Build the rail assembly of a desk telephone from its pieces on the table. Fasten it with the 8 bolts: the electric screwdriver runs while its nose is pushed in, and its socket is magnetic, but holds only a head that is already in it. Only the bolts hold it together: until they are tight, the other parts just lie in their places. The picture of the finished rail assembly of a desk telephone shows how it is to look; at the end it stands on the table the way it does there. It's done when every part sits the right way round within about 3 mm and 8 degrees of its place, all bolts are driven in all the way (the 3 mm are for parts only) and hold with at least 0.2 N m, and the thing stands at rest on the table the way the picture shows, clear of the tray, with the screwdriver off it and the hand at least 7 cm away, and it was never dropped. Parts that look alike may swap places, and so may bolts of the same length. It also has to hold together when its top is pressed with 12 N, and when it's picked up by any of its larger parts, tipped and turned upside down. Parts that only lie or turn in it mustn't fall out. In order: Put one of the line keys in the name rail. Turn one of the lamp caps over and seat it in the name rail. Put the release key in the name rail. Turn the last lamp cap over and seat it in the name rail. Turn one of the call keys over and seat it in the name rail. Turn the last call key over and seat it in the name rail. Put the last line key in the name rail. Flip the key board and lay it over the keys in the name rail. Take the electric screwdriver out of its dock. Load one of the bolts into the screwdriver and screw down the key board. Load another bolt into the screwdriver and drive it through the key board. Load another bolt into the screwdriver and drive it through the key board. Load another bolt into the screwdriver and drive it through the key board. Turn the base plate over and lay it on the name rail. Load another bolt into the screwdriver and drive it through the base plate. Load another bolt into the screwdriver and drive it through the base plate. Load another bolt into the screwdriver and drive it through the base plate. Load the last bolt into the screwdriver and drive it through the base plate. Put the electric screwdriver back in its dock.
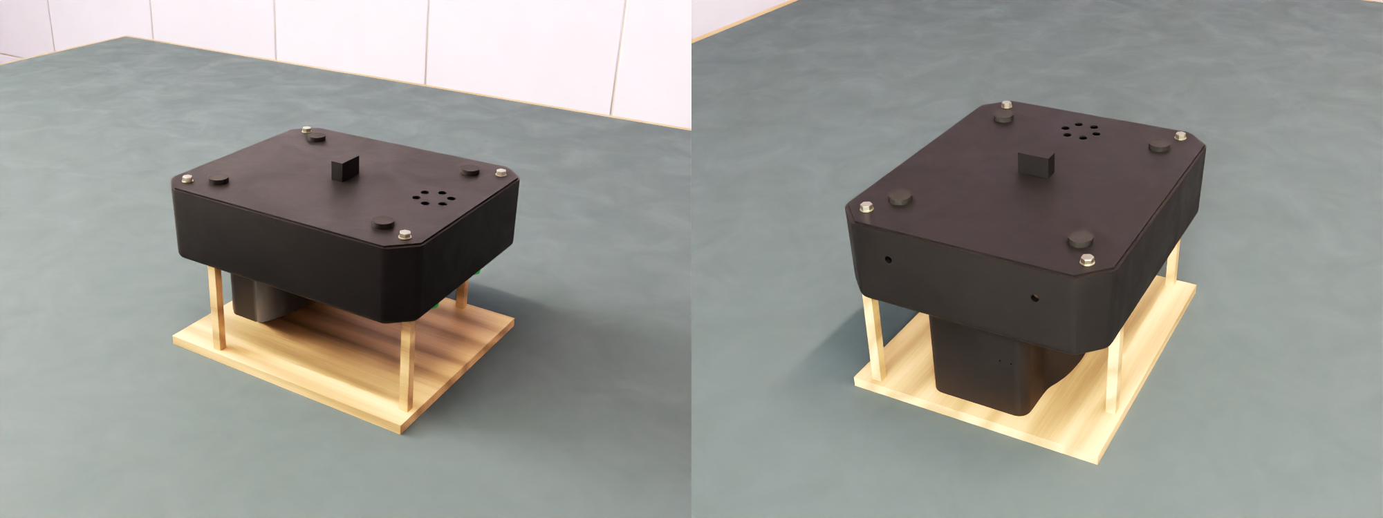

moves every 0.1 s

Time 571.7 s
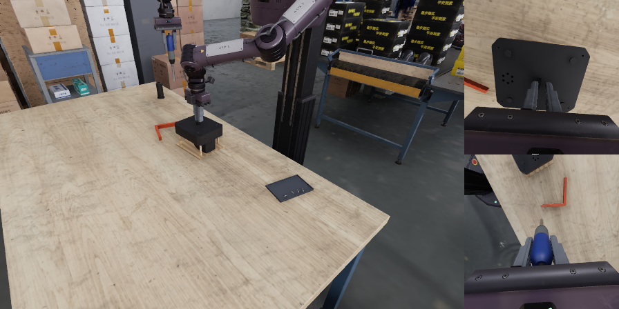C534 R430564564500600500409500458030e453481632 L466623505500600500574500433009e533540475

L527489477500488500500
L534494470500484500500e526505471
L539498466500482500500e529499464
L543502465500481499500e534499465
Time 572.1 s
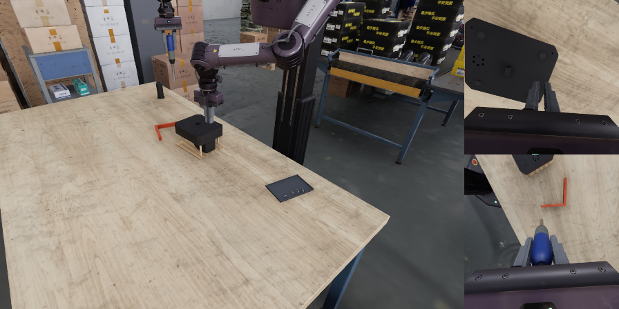C534 R430564564500600500409500458030e453481632 L479620493500600500588500452009e546543462

L543506465501481499500e542507474
L534508471501485500500e539511488
L518505485
hold
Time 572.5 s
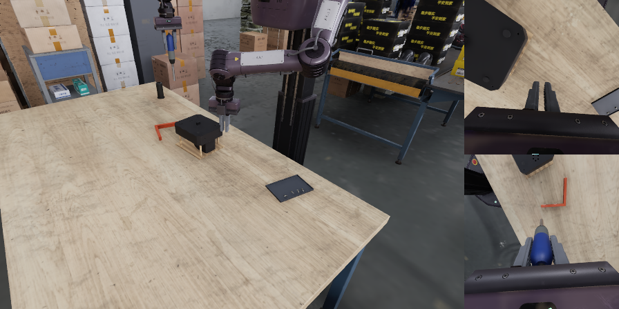C534 R430564563500600500409500458030e453481632 L493623481500600501596500471009e561546454

L500499500499500500500
L500499500
hold
hold
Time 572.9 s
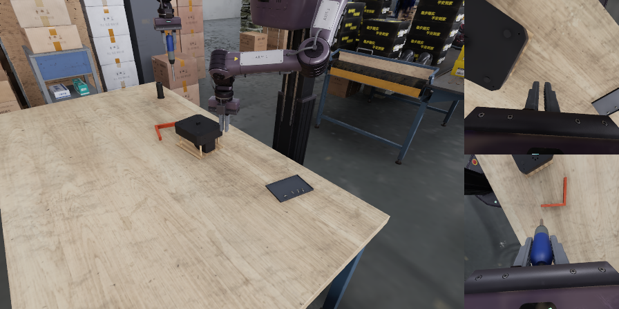C534 R430564564500600500409500458030e453481632 L493623481500600500596500471009e561546455

hold
hold
hold
hold
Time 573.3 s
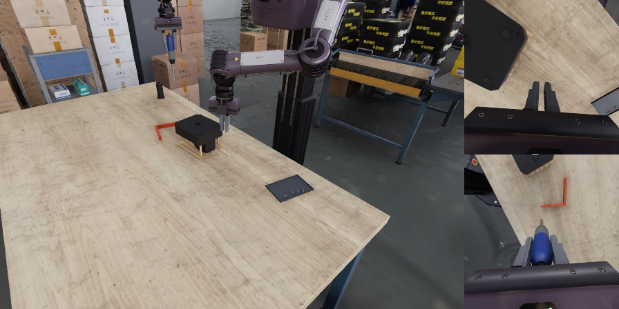C534 R430564564500600500409500458030e453481632 L493623481500600500596500471009e561546455

hold
hold
hold
hold
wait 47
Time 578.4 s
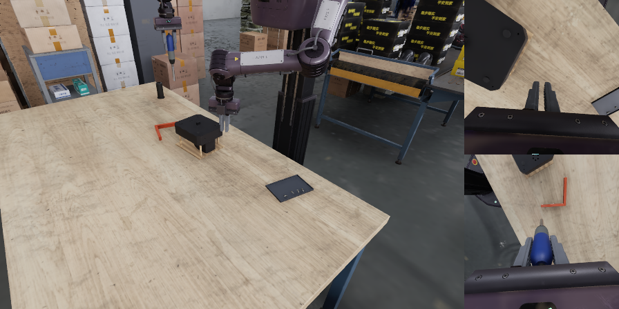C534 R430564564500600500409500458030e453481632 L493623481500600500596500471009e561546455

L503500499500503500500
L504501497500508500500
L508503494500516500500
L511504491500523500500
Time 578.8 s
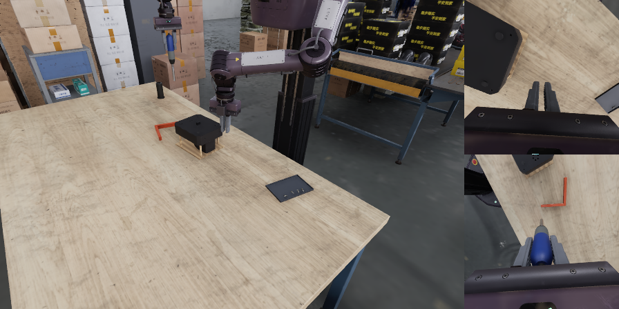C534 R430564564500600500409500458030e453481632 L494624480500600500591500458009e562545453

L513503489501528500500e506487484
L515503487501532500500
L515504486500535501500
L517506487500537501500
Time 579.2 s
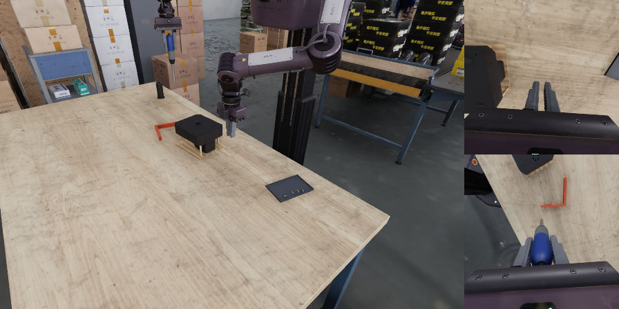C534 R430564564500600500409500458030e453481632 L500626474500600500561500421009e567540447

L517505486500537500500e509488487
L517505486500537500500
L517505486500537500500
L518506486500537500500
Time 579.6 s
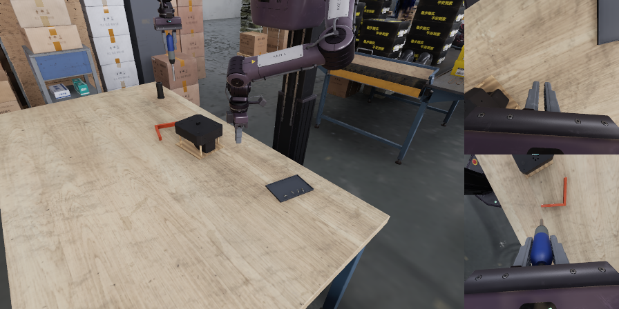C534 R430564564500600500409500458030e453481632 L507628468500600500508500400009e572535441

L517505486500536500500
L516504487500535500500
L517504487500535500500
L518505486500536500500
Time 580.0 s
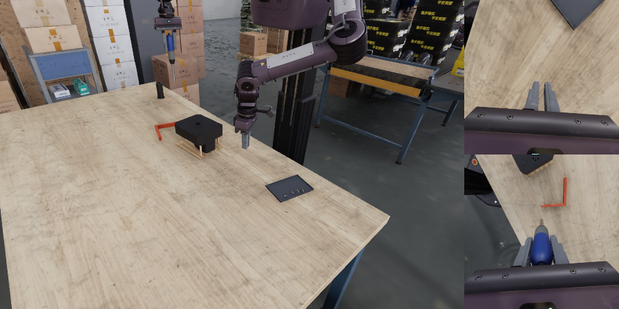C534 R430564564500600500409500458030e453481632 L514631462501600500455500411009e578531438

L517505486500537500500
L517505486500538500500
L517504486500538500500
L517504486500537500500
